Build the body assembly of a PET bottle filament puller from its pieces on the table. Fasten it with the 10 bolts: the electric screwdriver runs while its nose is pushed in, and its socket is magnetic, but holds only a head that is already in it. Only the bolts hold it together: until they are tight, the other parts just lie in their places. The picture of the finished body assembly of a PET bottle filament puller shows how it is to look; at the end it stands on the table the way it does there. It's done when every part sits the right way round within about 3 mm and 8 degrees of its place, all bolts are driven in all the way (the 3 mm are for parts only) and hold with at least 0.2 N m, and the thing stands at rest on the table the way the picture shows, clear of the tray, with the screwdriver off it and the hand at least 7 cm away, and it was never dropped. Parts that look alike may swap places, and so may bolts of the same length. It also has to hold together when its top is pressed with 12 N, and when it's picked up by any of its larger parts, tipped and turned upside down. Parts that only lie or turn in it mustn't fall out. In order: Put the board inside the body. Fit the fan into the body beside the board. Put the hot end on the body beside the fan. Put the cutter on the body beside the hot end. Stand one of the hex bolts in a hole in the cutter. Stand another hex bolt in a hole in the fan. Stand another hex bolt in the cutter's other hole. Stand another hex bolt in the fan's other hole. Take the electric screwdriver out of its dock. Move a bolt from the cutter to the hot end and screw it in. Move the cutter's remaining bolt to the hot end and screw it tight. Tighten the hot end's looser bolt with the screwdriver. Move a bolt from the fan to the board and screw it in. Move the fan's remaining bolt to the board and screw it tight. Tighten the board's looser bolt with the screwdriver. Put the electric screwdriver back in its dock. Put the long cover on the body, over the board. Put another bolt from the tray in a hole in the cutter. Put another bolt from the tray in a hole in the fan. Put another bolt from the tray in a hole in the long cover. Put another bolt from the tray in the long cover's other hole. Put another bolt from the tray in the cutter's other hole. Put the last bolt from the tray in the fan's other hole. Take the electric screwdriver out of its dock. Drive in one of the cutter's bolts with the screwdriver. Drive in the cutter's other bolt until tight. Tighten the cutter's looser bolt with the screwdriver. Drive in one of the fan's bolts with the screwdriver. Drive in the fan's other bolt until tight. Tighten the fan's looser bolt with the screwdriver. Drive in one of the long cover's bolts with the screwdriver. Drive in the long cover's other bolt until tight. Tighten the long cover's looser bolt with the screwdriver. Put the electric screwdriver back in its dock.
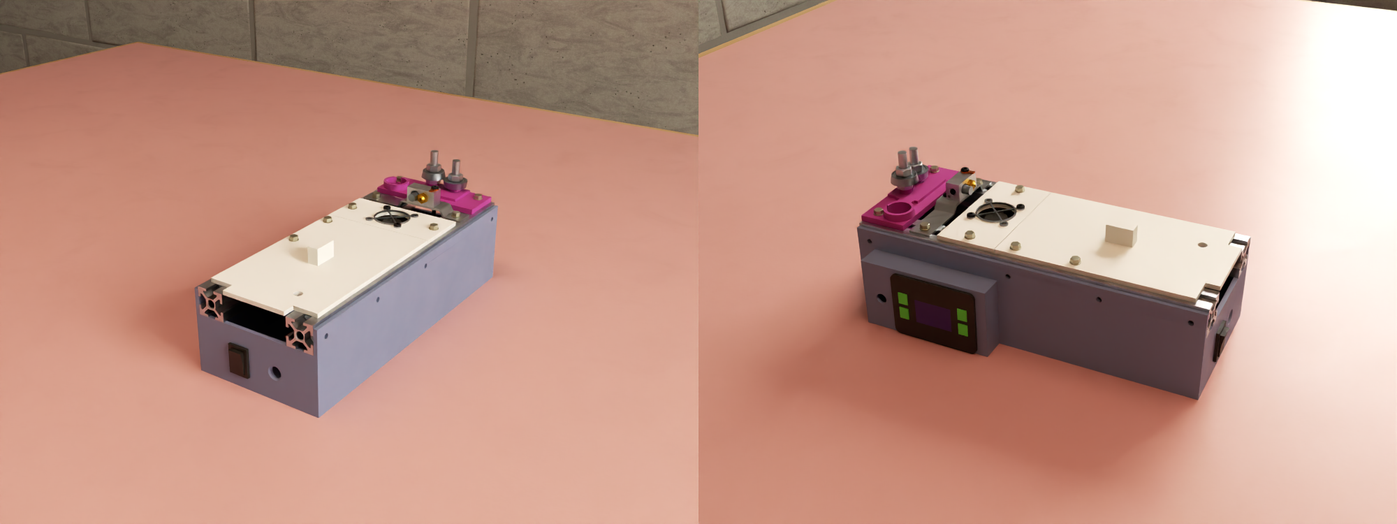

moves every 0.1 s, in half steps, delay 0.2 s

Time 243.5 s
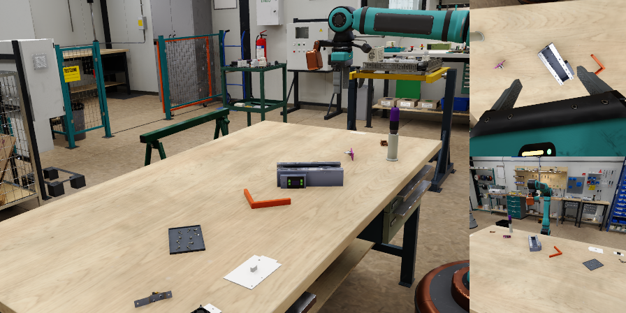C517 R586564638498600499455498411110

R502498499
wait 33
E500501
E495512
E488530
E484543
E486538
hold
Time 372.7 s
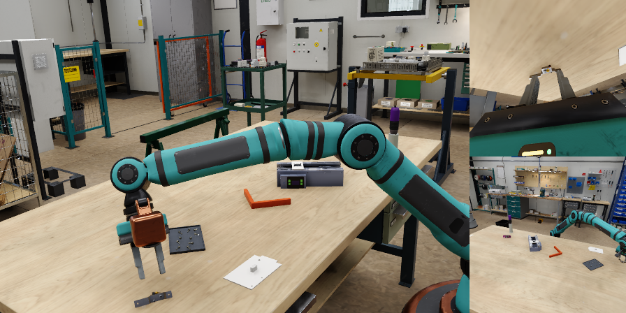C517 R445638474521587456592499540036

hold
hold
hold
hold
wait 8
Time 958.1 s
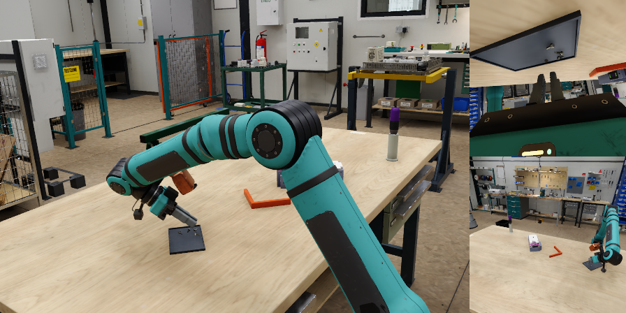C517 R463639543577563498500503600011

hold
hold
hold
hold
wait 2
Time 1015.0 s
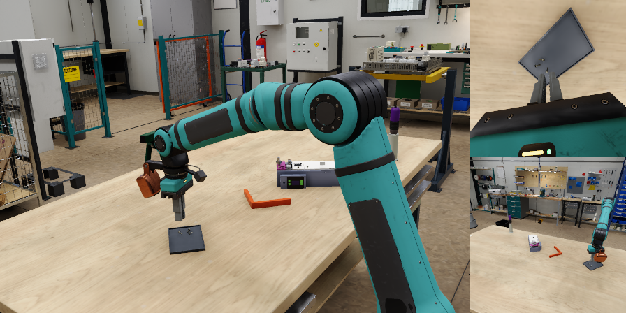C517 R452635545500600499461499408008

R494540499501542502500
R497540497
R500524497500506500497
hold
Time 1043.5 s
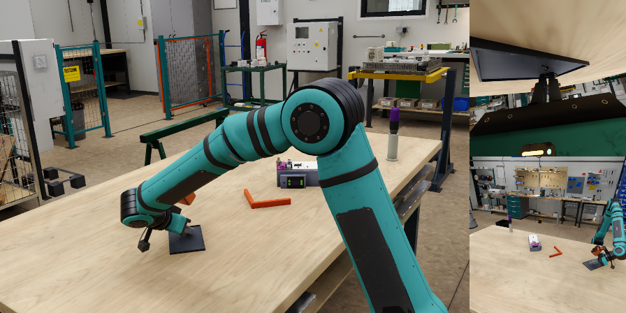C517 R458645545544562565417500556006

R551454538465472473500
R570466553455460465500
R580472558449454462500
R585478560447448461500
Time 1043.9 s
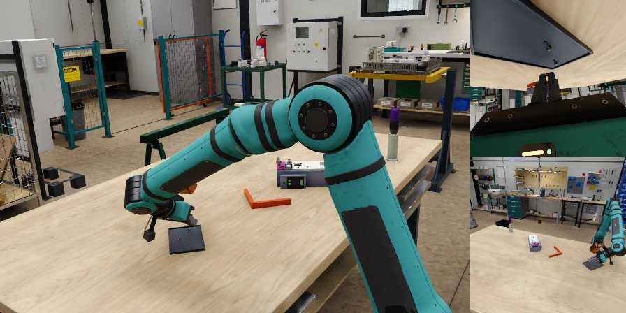C517 R462639549543566561413513548006

R587480558448444461500
R587484558448440466500
R586484557449440468500
R586484558452438470500
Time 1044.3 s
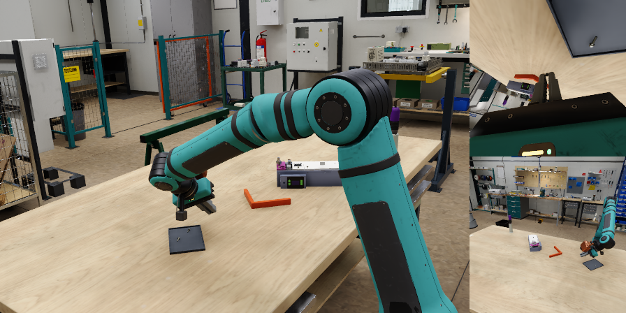C517 R476635559542574552410543511006

R585484560455436472500
R584484562458434473500
R584484561458432476500
R584484562462430478500
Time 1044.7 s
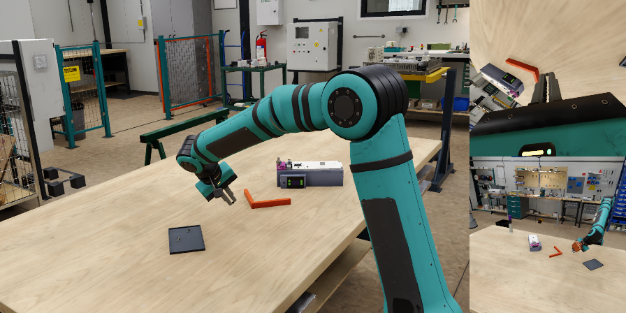C517 R491633570537581545424554465006

R584484562465428479500
R582484564468428480500
R582482564470428481500
R581482564474426481500
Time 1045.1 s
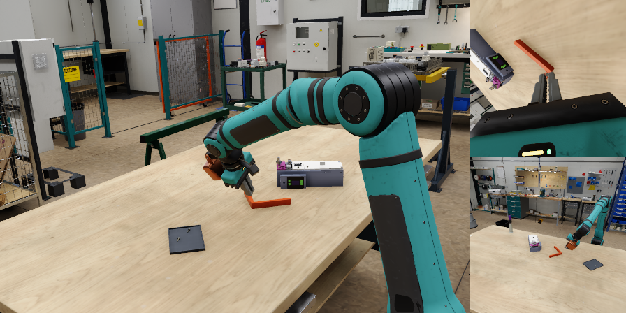C517 R505631581531586540455550426006

R582482563475426480500
R583482563479424481500
R584484567481424481500
R588484568486422481500
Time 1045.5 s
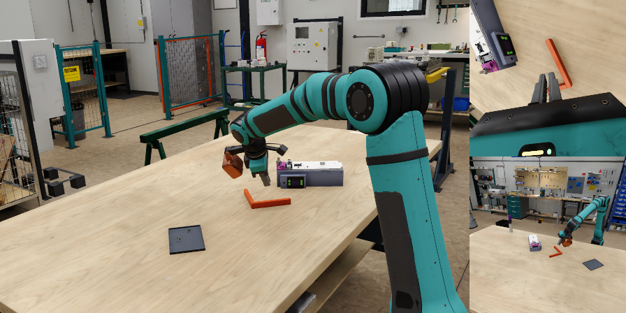C517 R520628593523590537497539408006

R590482567488422479500
R589480566491422478500
R586478566493422479500
R584480569497420476500
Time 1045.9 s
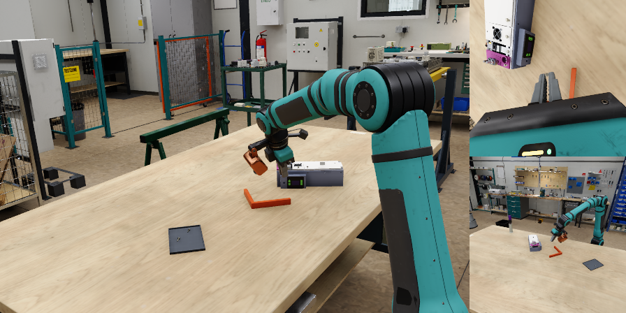C517 R535626605516591538544528415006

R586482569498420475500
R587486570502420472500
R586492569504422471500
R581502564506430472500
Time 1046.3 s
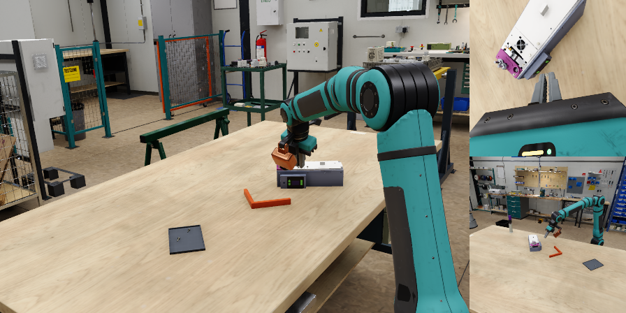C517 R550623617509590542581518445006

R569514553506442476500
R546528534504464484500
R523536515503482491500
R506526503
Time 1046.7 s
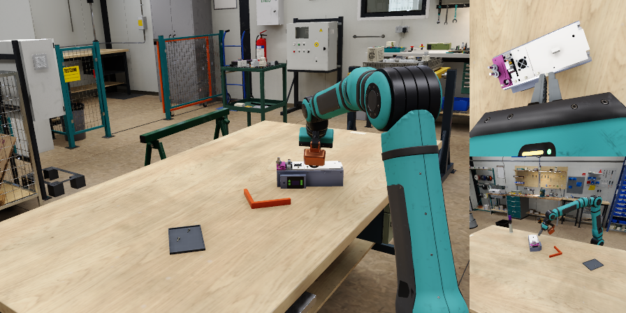C517 R564623629504588547599504484006

hold
hold
hold
hold
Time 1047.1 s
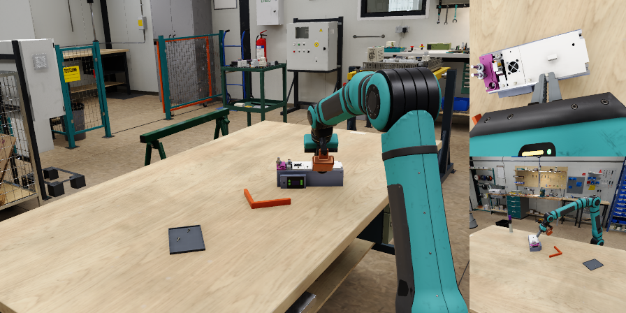C517 R566628631504587549600500492006

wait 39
R502498496
R502500496
R501504494
R501506494
R502506496
R502506496
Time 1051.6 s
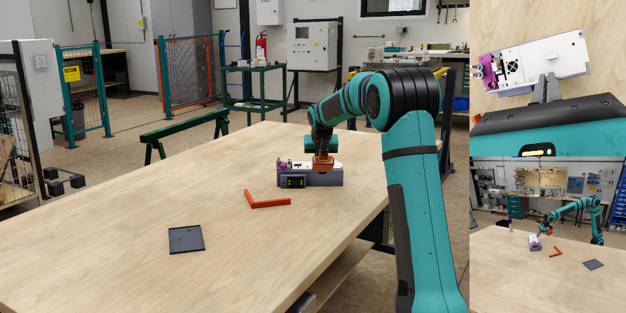C517 R567629631504587549600500492006

R502506498
hold
hold
hold
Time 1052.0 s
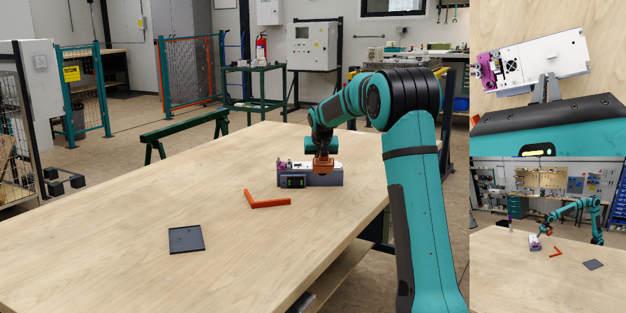C517 R567629631504587549600500492006

hold
hold
hold
hold
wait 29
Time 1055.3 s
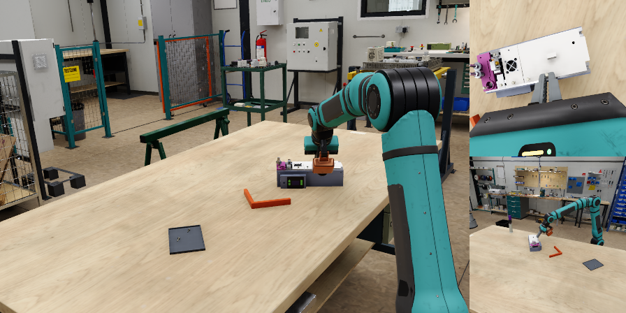C517 R567629631504587549600500492006

hold
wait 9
R502500496
R500496496
hold
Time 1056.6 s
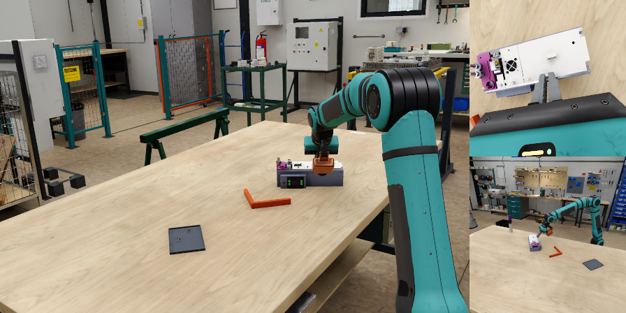C517 R567629631504587549600500492006

hold
R500496496
R500500496
R500502498
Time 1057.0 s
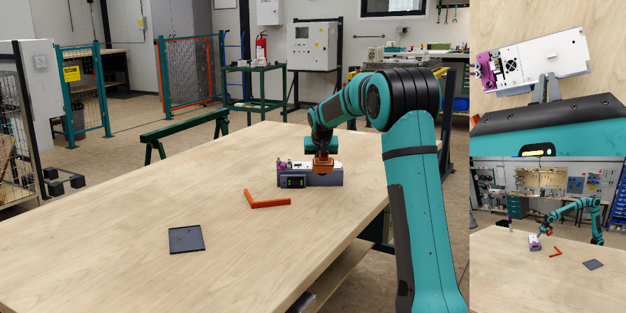C517 R567630631504587549600500492006

R500502498
hold
hold
R502498498
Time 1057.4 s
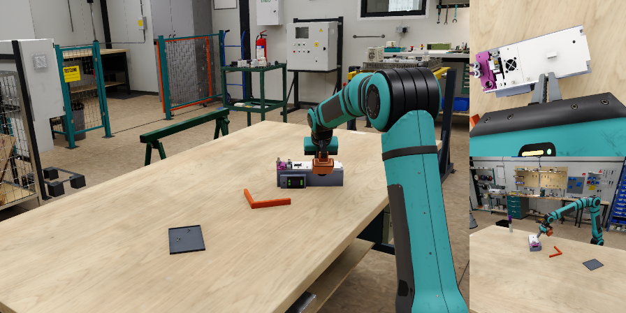C517 R566630631504587549600500492006

hold
hold
hold
hold
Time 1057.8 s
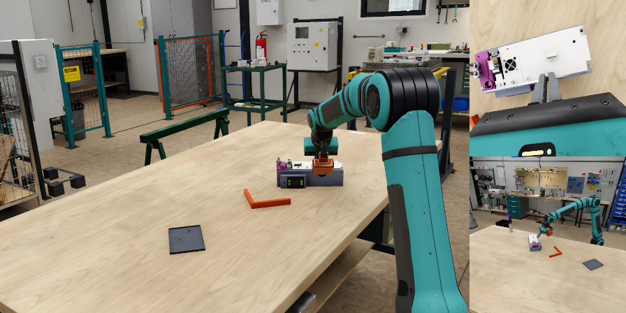C517 R566631631504587549600500492006

hold
hold
hold
hold
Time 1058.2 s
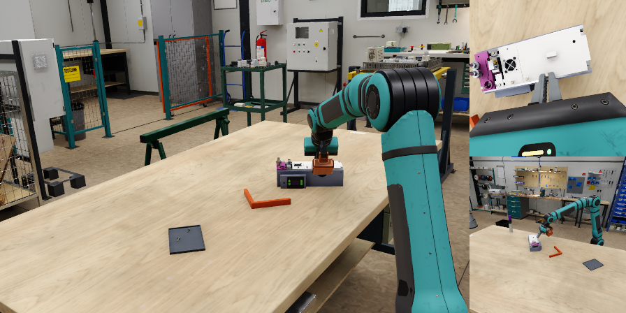C517 R566631631504587549600500492006

hold
hold
hold
hold
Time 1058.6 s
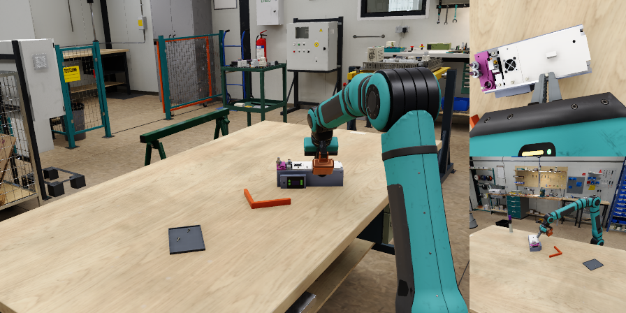C517 R566631631504587549600500492006

hold
hold
hold
hold
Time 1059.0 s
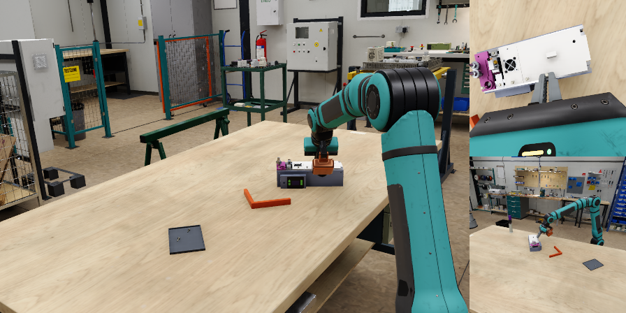C517 R566631631504587549600500492006

hold
hold
hold
hold
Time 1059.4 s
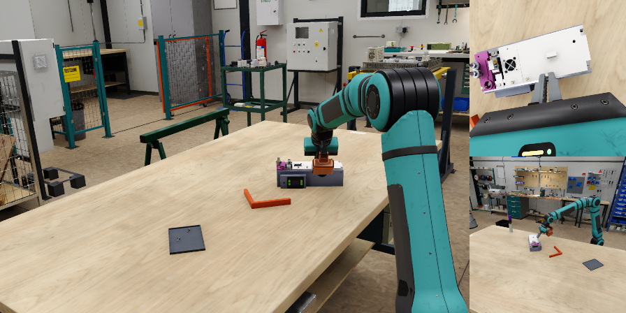C517 R566631631504587549600500492006

hold
hold
hold
hold
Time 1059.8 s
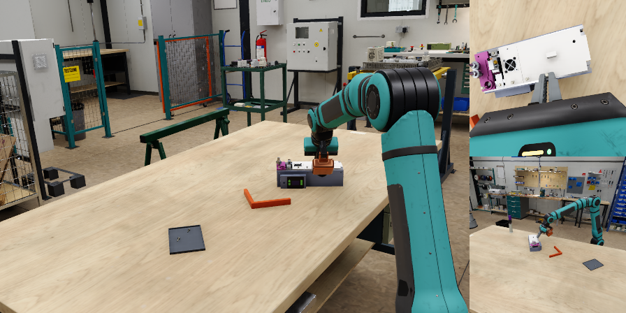C517 R566631631504587549600500492006

hold
hold
hold
hold
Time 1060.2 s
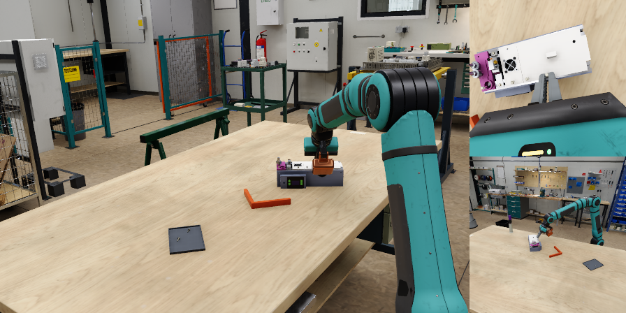C517 R566631631504587549600500492006

hold
hold
hold
hold
